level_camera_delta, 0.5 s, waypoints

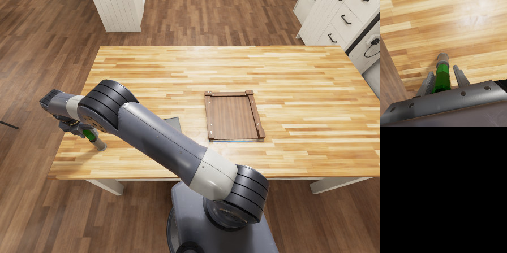R -442 685 370, 0 100 0, 99 0 15, 48. Base. Camera 1580, 0 86 51, 100 0 0

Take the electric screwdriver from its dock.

R500504500500499500459 B500500500
